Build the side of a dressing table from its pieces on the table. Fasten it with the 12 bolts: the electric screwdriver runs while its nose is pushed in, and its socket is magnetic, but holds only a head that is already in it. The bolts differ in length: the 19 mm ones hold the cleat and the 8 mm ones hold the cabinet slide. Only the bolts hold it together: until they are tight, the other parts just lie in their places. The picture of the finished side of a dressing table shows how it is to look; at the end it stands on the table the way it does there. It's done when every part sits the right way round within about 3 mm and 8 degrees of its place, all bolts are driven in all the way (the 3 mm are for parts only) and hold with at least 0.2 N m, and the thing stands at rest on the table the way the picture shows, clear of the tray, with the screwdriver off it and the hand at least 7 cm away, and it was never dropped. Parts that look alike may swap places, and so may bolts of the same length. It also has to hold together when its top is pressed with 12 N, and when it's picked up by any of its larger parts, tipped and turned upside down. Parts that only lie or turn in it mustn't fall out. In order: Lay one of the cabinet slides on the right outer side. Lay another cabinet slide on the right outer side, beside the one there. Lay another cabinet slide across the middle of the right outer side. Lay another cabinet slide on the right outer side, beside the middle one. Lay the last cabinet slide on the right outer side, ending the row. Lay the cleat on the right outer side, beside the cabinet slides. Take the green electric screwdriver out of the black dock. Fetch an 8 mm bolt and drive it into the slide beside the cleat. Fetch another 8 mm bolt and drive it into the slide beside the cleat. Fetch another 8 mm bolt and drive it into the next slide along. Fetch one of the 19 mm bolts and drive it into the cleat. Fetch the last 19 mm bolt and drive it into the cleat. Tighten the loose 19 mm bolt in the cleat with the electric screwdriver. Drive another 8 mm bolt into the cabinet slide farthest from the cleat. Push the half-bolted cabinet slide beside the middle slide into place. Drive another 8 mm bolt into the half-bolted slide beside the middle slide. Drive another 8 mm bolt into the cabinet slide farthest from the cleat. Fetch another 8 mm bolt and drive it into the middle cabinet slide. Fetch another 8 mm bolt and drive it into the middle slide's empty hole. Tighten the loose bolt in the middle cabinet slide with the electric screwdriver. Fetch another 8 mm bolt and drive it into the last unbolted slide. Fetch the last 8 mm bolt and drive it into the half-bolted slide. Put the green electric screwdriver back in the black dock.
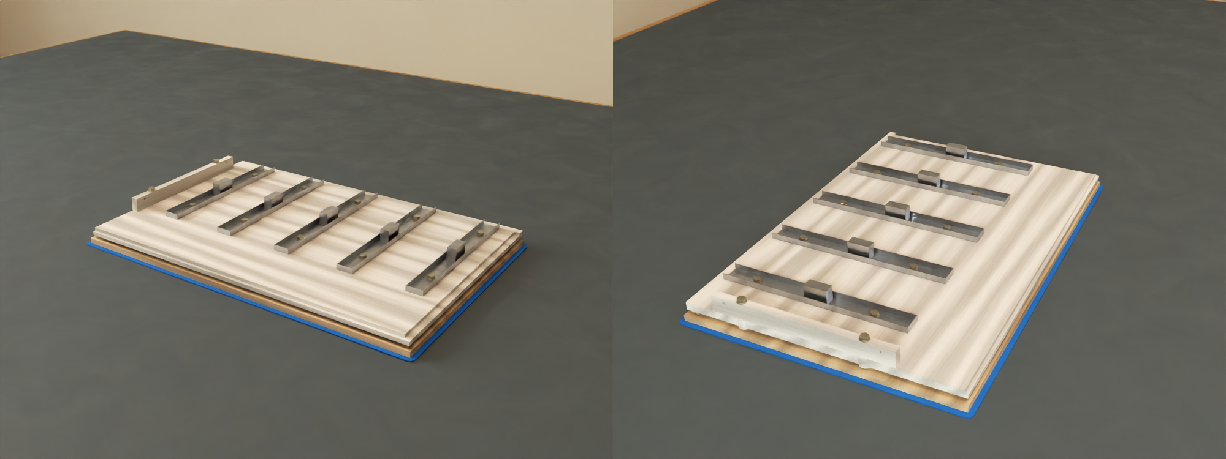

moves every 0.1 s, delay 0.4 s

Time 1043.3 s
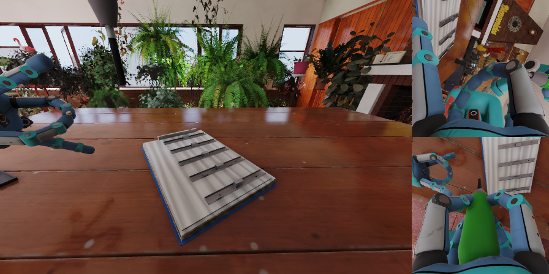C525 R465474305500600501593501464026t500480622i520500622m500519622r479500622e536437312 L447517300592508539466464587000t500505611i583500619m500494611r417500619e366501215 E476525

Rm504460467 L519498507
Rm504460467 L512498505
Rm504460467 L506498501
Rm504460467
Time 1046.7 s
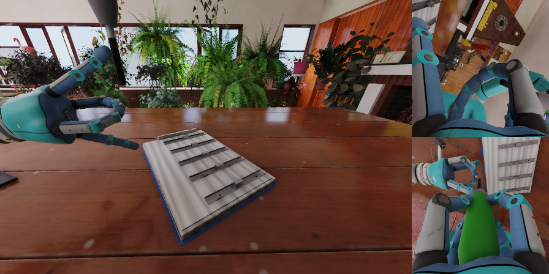C525 R465474305500600501593501464026t500480622i520500622m500519622r479500622e536437312 L463515305592499540461475589000t500506611i583500619m500495610r417500619e374508224 E476525

Rt501530480m504460467
Rt501530479i459500465m504460467
Rt501530479m504460467
Rt501530480m504460467
Rt501530480i460500466m504460467
Rt501530480m504460467
Rt501530480m504460467
Rt501530479i459500465m504460467
R500498499500498500500t501530479m504460467 L500496500
R500498499500493500500t501530480m504460467 L500493500
R501498499500489500500t501530480i460500466m504460467 L500490500
R501497499500486500500t501530480m504460467 L500490500
R501497499500486500500t501530480m504460467 L500492500
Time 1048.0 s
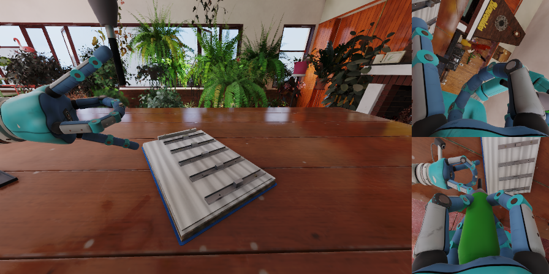C525 R465474305500600501594501465026t500480622i520500622m500519622r479500622e536437312 L463515305592499540461476589000t500506611i583500619m500495611r417500619e374508224 E476525

R500498499500489500500t501530480m504460467
R500498499500493500500t501530479i459500465m504460467
Rt501530479m504460467
Rt501530480m504460467
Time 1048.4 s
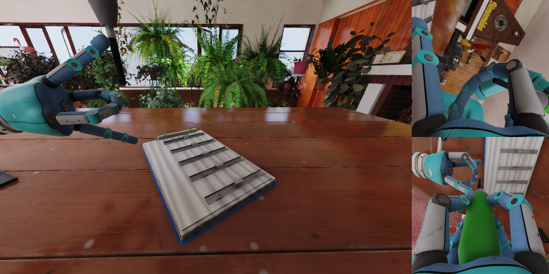C525 R465474305500600501598500482026t500480622i520500622m500519622r479500622e535438312 L463512306592499540461475589000t500506611i583500619m500495611r417500619e373506225 E476525

Rt501530480i460500466m504460467
Rt501530480m504460467
Rt501530480m504460467
Rt501530479i459500465m504460467
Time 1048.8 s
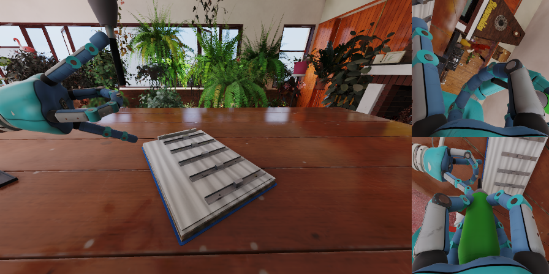C525 R465474305500600500600500490026t500480622i520500622m500519622r479500622e535439312 L463512306592499540461475589000t500506611i583500619m500495611r417500619e373506225 E476525

Rt501530479m504460467 Lm500509493
Rt501530480m504460467
Rt501530480i460500466m504460467
Rt501530480m504460467
Rt501530480m504460467
Rt501530479i459500465m504460467
Rt501530479m504460467
Rt501530480m504460467
Rt501530480i460500466m504460467
Rt501530480m504460467
Rt501530480m504460467
Rt501530479i459500465m504460467
Rt501530479m504460467
Rt501530480m504460467
Rt501530480i460500466m504460467
Rt501530480m504460467
Rt501530480m504460467
Rt501530479i459500465m504460467
Rt501530479m504460467
Rt501530480m504460467
Rt501530480i460500466m504460467
Rt501530480m504460467
Rt501530480m504460467
Rt501530479i459500465m504460467
Rt501530479m504460467
Rt501530480m504460467
Rt501530480i460500466m504460467
Rt501530480m504460467
Rt501530480m504460467
Rt501530479i459500465m504460467
Rt501530479m504460467
Rt501530480m504460467
Rt501530480i460500466m504460467
Rt501530480m504460467
Rt501530480m504460467
Rt501530479i459500465m504460466 L501497500
Rt501530479m504460466 L504495500
Rt501530480m504460467 L506493500
Rt501530480i460500466m504460467 L506492500
Rt501530480m504460467 L505492500
Rt501530480m504460467 L503493499
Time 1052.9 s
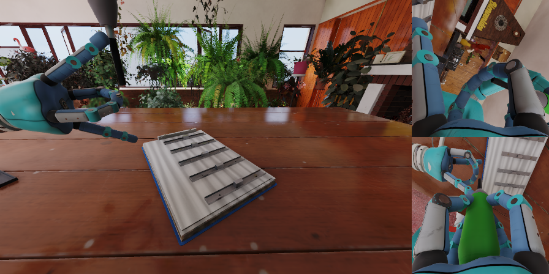C525 R465474305500600500600500490026t500480622i520500622m500519622r479500622e535439312 L463511306592499540461475589000t500506611i583500619m500495611r417500619e373506225 E476525

Rt501530480i459500465m504460467 L501494499
Rt501530480m504460467 L500495500
Rt501530480i460500466m504460467
Rt501530479m504460467 L500497500
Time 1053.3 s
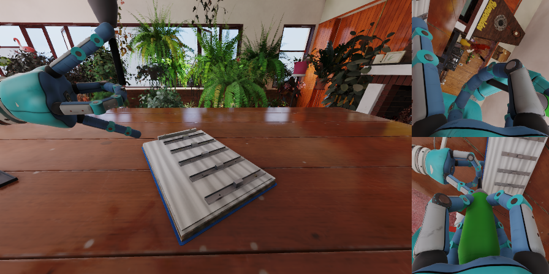C525 R465474305500600500600500490026t500480622i520500622m500519622r479500622e535439312 L465509306592499540461475589000t500506611i583500619m500495611r417500619e373504227 E476525

Rt501530480m504460467 L500497500
Rt501530480m504460467
Rt501530480m504460467 L501497499
Rt501530480m504460467
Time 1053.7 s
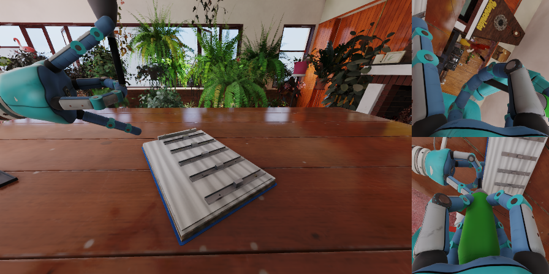C525 R465474305500600500600500490026t500480622i520500622m500519622r479500622e535439312 L465508306592499540461476589000t500505611i583500619m500495611r417500619e373503227 E476525

Rt501530480m504460467
Rt501530480m504460467 L500498499
Rt501530480m504460467
Rt501530480m504460467
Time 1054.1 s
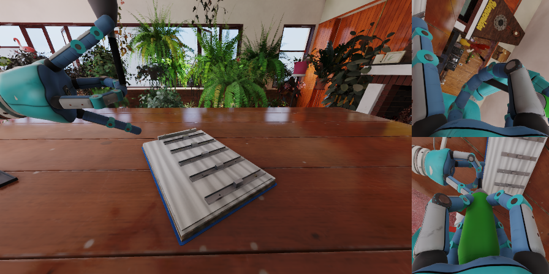C525 R465474305500600501600501490026t500480622i520500622m500519622r479500622e535439312 L465507306592499540461476589000t500505611i583500619m500494611r417500619e373503227 E476525

Rt501530480m504460467
Rt501530480m504460467
Rt501530480m504460467
Rt501530480m504460467 Lm500510492
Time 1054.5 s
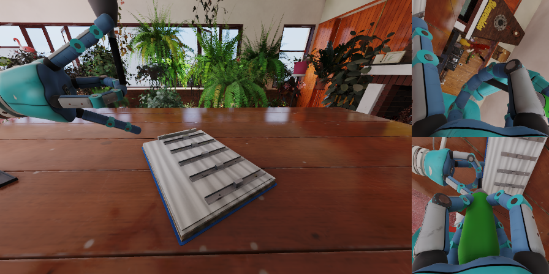C525 R465474305500600501600500490026t500480622i520500622m500519622r479500622e535439312 L465507306592499540461475589000t500505611i583500619m500494611r417500619e373503227 E476525

Rt501530480m504460467
Rt501530480m504460467 Lt500494495m500508493
Rt501530480m504460467 L501498498t500496496m500506495
Rt501530480m504460467 L502498498t500497497i502500499m500505496
Rt501530480m504460467 L502498498t500498498i503500498m500504498r496500498
Rt501530480m504460467 L501498498i504500497m500503499r495500496
Rt501530479i459500465m504460466 L501498498t500499499i505500497m500502499r494500496
Rt501530479m504460466 L501498498i505500496r496500497
Rt501530480m504460467 Li504500497
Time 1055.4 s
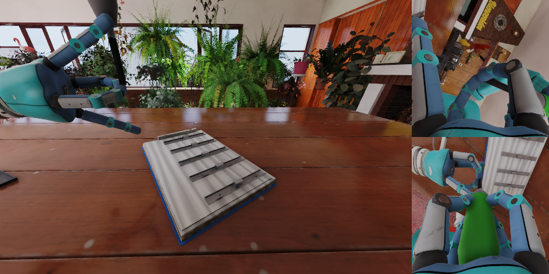C525 R465474305500600501600500490026t500480622i520500622m500519622r479500622e535439312 L465507306592499540461476589000t500505610i584500618m500494611r417500619e373503227 E476525

Rt501530480i460500466m504460467 Lt500499500i504500497m500501499r498500498
Rt501530480m504460467
Rt501530480m504460467
Rt501530480i459500465m504460467 L501500499i502500498r498500499
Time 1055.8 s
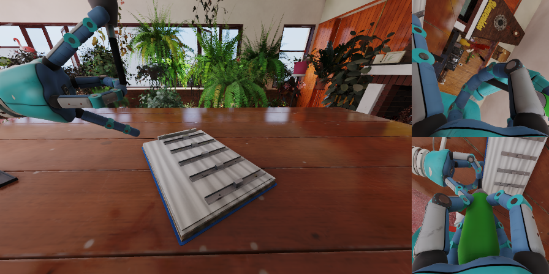C525 R465474305500600500600500490026t500480622i520500622m500519622r479500622e535439312 L466507306592499540461476589000t500505610i589500615m500494611r411500615e373503227 E476525

Rt501530480m504460467 L500502500r498500499
Rt501530479m504460466 L500504500t500500499i502500498
Rt501530480i460500466m504460467 L500504500r498500498
R501497498500500501500t501530480m504460467 L500505500
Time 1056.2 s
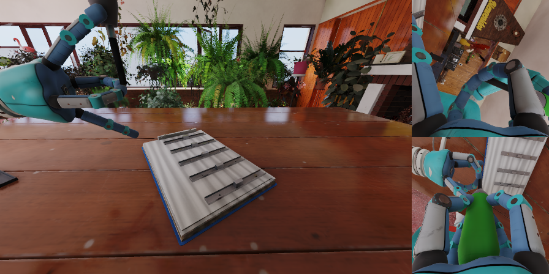C525 R465474305500600500600500490026t500480622i520500622m500519622r479500622e535439312 L466507306592499540461476589000t500505611i592500612m500494611r410500613e373503227 E476525

Rt501530480m504460467 L500506500t500500501
Rt501530480i459500465m504460467 L501504499t500500501
Rt501530480m504460467 L500498499
Rt501530480m504460467 L500496499
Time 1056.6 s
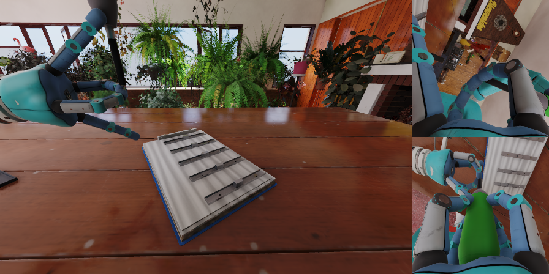C525 R465474305500600500600500490026t500480622i520500622m500519622r479500622e535439312 L465509306592499540461475589000t500505610i591500613m500495611r408500612e373504227 E476525

Rt501530480i460500466m504460467
Rt501530480m504460467
Rt501530480m504460467
Rt501530480i459500465m504460467
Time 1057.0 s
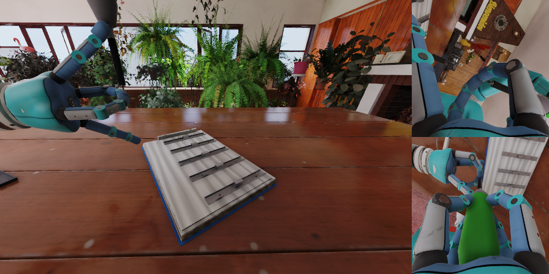C525 R465474305499600500600501490026t500480622i520500622m500519622r479500622e535439312 L465511306592499540461476589000t500506611i591500613m500495611r409500613e374506227 E476525

Rt501530480m504460467
Rt501530480m504460467
Rt501530480i460500466m504460467
Rt501530480m504460467
Rt501530480m504460467 Lr496500497
Rt501530480i459500465m504460467
Rt501530480m504460467
Rt501530480m504460467
Rt501530480i460500466m504460467
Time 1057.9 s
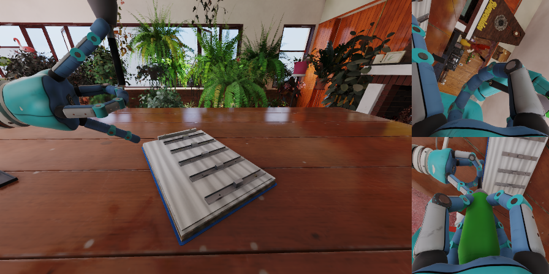C525 R465474305499600500600501490026t500480622i520500622m500519622r479500622e535439312 L465510306592499540461475589000t500506611i591500613m500495611r409500613e374505227 E476525

Rt501530480m504460467
Rt501530479i459500465m504460466
Rt501530480m504460467
Rt501530480m504460467
Rt501530480i460500466m504460467
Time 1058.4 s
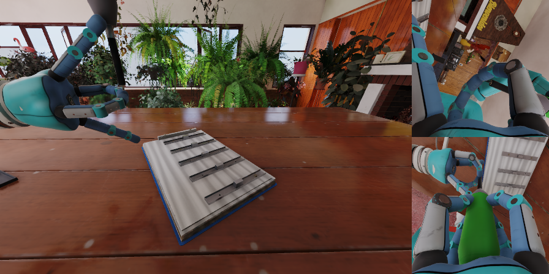C525 R465474305499600500600501490026t500480622i520500622m500519622r479500622e535439312 L465510306592499540461475589000t500506611i591500613m500495611r406500611e374505227 E476525

Rt501530480m504460467
Rt501530479i459500465m504460466
Rt501530480m504460467
Rt501530480m504460467
Rt501530480i460500466m504460467
Rt501530480m504460467
Rt501530479i459500465m504460466
Rt501530480m504460467
Rt501530480m504460467
Rt501530480i460500466m504460467
Rt501530480m504460467
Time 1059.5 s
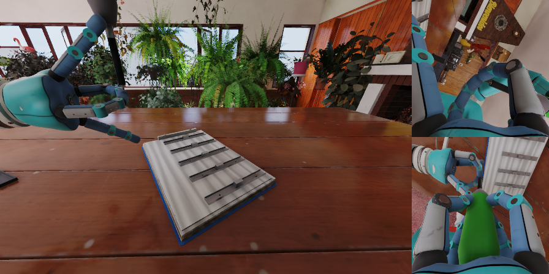C525 R465474305499600500600501490026t500480622i520500622m500519622r479500622e535439312 L465510306592499540461475589000t500506611i591500613m500495611r406500611e374505227 E476525

Rt501530479i459500465m504460466
Rt501530480m504460467
Rt501530480m504460467
Rt501530480i460500466m504460467
Rt501530480m504460467
Rt501530479i459500465m504460466
Rt501530480m504460467
Rt501530480m504460467
Rt501530480i460500466m504460467
Rt501530480m504460467
Rt501530479i459500465m504460466
Rt501530480m504460467
Rt501530480m504460467
Rt501530480i460500466m504460467
Rt501530480m504460467
Rt501530479i459500465m504460466
Rt501530480m504460467
Rt501530480m504460467 L492498496t500501500m500499500
Rt501530480i460500466m504460467 L482498491t500504500i506500495m500496500r498500498
Rt501530480m504460467 L469500488497500502500t500506500m500494500
R501498498t501530479i459500465m504460466 L458502486493500505500m500494501r498500498
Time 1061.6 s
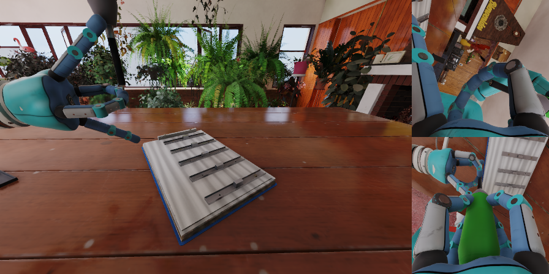C525 R465474305499600500600501490026t500480622i520500622m500519622r479500622e535439312 L465510306592499540461475589000t500506611i591500613m500495611r406500611e374505227 E476525

R507501496500501500500t501530480m504460467 L452506490485499510500i502500498r497500497
R515505494500503500500t501530480m504460467 L451510495477498515500
R525511491500505500500t501530480m504460467 L451510498473496518500
R533516487500506500500t501530480m504460467 L451511499472494519500r498500498
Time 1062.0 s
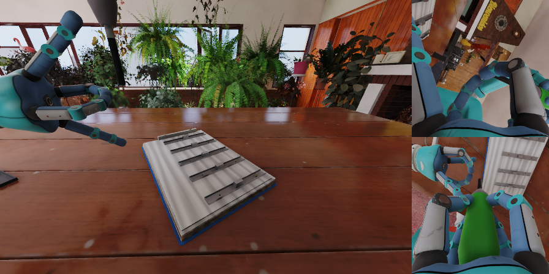C525 R465474305499600500600501490026t500480622i520500622m500519622r479500622e535439312 L457510303592500540461477589004t500509611i594500610m500492610r406500611e370503221 E476525

R537519485500507500500t501530480m504460467 L450511499473492520500
R539521485500507500500t501530480m504460467 L452512500474491520500
R540522484500507499500t501530480m504460467 L451512500475488521500
R539521484500508499500t501530480m504460467 L452512499476487521500r498500498
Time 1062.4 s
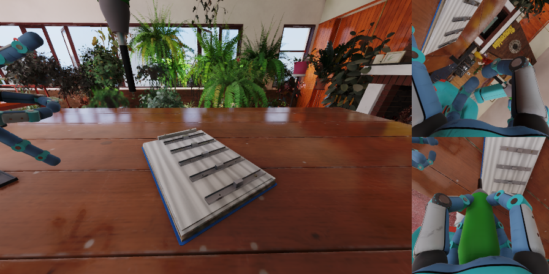C525 R471478302499600500599501486026t500480622i520500622m500519622r479500622e541440315 L436516301587531538461497592010t500512611i596500609m500488611r406500610e362481215 E476525

R537521485500508500500t501530480m504460467 L452512499477485522500
R535521486500507500500t501530480m504460467 L453513499479484523500
R527523490500505500500t501530480m504460467 L453513500481483523500r498500498e516479522
R517524493500503500500t501530480m504460467 L453513499482483524500
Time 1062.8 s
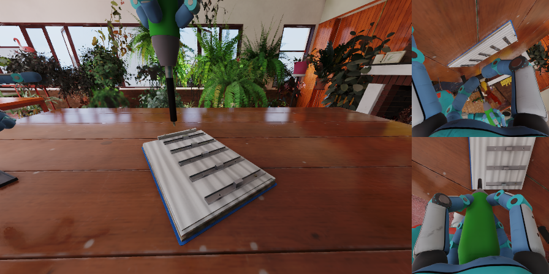C525 R488488296499600501597501476026t500480622i520500622m500519622r479500622e556443319 L413523301567568529445519581010t500512611i596500609m500488611r407500611e364462218 E476525

R508524496t501530480m504460467 L456513499485483524500
R504525498t501530480m504460467 L461515500488484522500r498500498
R501521498t501530480m504460467 L474520500492489515500
R500515499t501530480m504460467 L487525500496495507500r498500498
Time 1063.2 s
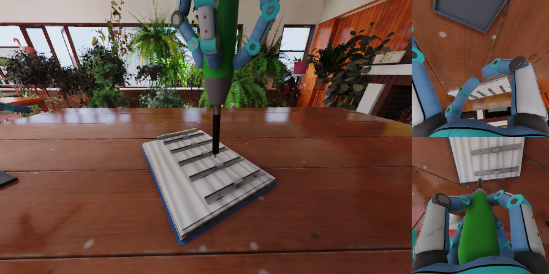C525 R503499291499600501594501466026t500480622i520500622m500519622r479500622e569447321 L390529300534593515421519558011t500512611i596500609m500488611r408500612e369452225 E476525

R500507499t501530480m504460467 L495525499
Rt501530480m504460467 L499520499500500501500
Rt501530480m504460467 L501511499
Rt501530480m504460467 Lr496500497
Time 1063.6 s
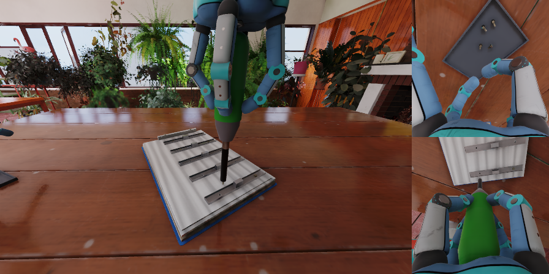C525 R505510290499600501593501465026t500480622i520500622m500519622r479500622e569453323 L373537300502600501407502536011t500512611i596500609m500488611r409500613e376450235 E476525

Rt501530480m504460467
Rt501530480m504460467
Rt501530480m504460467 Lr497500497
Rt501530480m504460467 Lr497500497
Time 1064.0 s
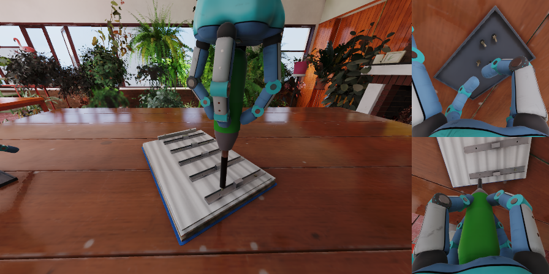C525 R505513290499600501594501465026t500480622i520500622m500519622r479500622e569455323 L371546300500600499406500535011t500512611i596500609m500488611r410500614e376455238 E476525

Rt501530480m504460467 Lr497500497
Rt501530480m504460467
Rt501530480m504460467
Rt501530480m504460467
Rt501530480m504460467
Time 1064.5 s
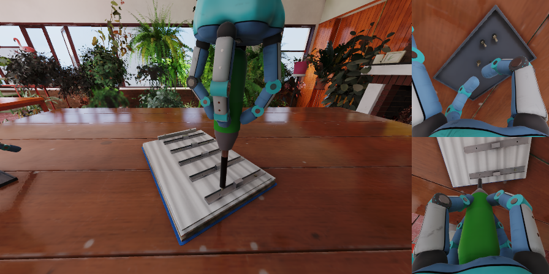C525 R505513290499600501594501465026t500480622i520500622m500519622r479500622e569455323 L371546300500600499406500535011t500512611i596500609m500488611r407500612e376455238 E476525

Rt501530480m504460467
Rt501530480m504460467
Rt501530480m504460467
Rt501530480m504460467
Rt501530480m504460467
Rt501530480m504460467
Rt501530480m504460467
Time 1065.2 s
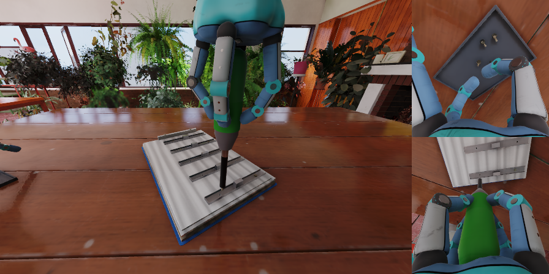C525 R505513290499600501594501465026t500480622i520500622m500519622r479500622e569455323 L371546300500600499406500535011t500512611i596500609m500488611r407500611e376455238 E476525

Rt501530480m504460467
Rt501530480m504460467
Rt501530480m504460467
Rt501530480m504460467
